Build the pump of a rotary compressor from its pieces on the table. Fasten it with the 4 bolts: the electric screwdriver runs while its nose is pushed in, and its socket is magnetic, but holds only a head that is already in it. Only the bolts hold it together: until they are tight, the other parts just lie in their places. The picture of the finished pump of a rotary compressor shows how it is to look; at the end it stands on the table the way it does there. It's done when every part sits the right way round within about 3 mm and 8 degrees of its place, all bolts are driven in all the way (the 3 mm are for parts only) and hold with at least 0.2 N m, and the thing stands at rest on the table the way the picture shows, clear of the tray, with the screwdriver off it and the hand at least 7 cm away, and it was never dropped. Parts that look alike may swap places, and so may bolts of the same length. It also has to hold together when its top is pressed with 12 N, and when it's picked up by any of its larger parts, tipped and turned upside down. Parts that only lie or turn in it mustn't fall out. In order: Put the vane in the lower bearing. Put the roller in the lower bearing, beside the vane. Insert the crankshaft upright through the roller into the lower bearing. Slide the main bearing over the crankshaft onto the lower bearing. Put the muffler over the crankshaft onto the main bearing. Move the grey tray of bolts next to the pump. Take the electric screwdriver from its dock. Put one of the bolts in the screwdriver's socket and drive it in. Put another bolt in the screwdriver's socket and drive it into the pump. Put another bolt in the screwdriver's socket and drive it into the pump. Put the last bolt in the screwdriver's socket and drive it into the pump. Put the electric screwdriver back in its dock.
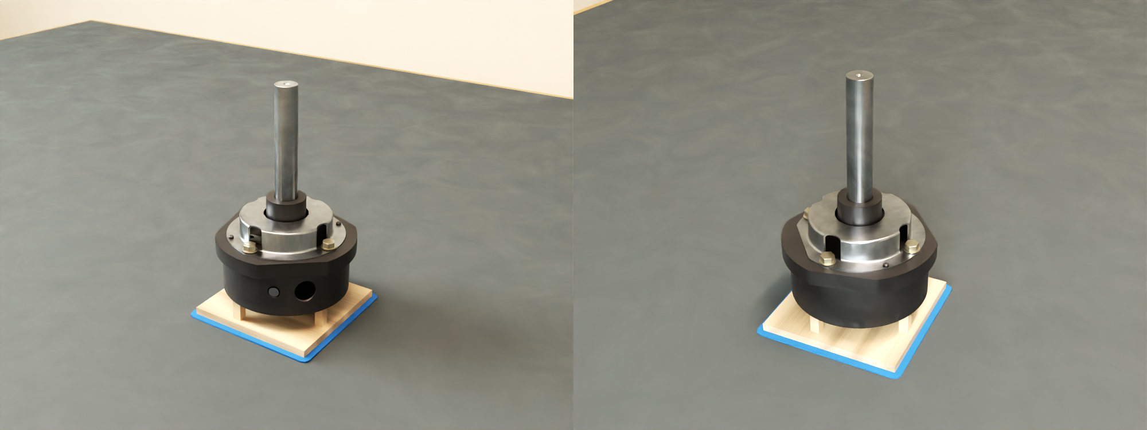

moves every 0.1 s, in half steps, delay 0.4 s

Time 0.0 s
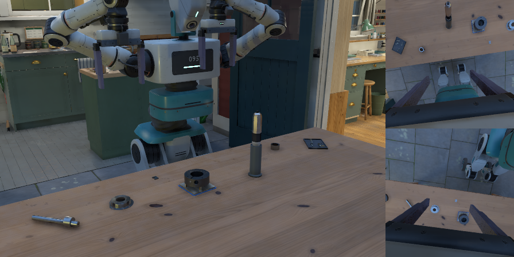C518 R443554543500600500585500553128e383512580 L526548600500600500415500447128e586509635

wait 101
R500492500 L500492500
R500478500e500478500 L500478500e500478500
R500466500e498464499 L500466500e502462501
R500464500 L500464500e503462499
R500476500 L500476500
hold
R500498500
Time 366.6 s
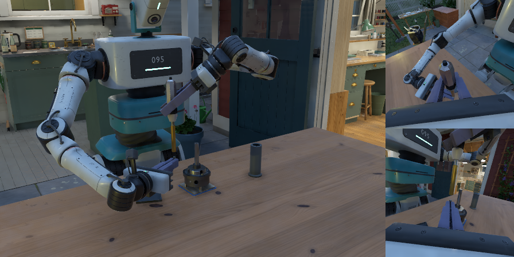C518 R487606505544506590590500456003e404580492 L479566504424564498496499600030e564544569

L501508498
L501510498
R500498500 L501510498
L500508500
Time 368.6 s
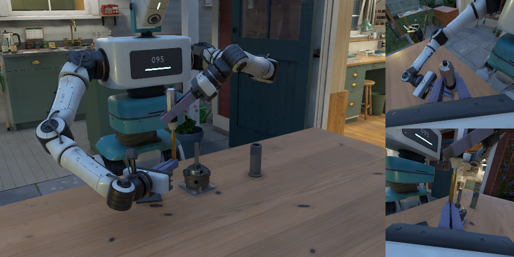C518 R487606504544507590590500456003e404579492 L479572503423564497496499600030e565547570

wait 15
R500500500500500500514
R500500500500500500511
hold
hold
R498500499500500500540
R497500497500500500540 L502494501
R493502491500500500540 L507492505
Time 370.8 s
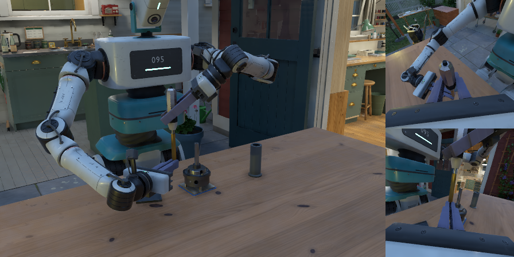C518 R487606504544507590590500456015e404579492 L479573503424564498496499600030e565547570

R490500483500500500540 L517492512499500502500
R488498477500500500540 L526496520
R482498475500500500540 L533500529
R478500475502500501540 L532504531
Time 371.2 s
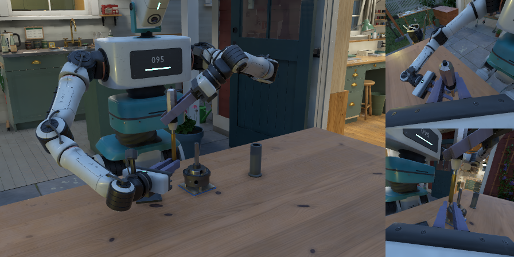C518 R486606503544507590590499456017e404579492 L480572504424564498496499600030e565547570

R474500478502500501540 L528510527
R477498484500498500540 L520514519
R481498488500498500535 L511518511
R490498493 L505522504
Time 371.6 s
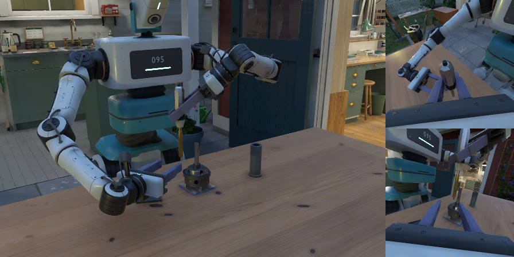C518 R482606498544506590590500456057e405578491 L486572509423564497496500600030e570548577

R494500498 L502524501
R498500499 L502524501
L499522502
L498516499
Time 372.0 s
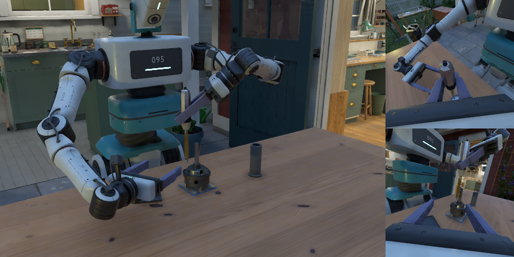C518 R478606495543506590590500457100e405577491 L489577512423564497496500600030e572550580

L498510499
hold
L500500500
L500500500
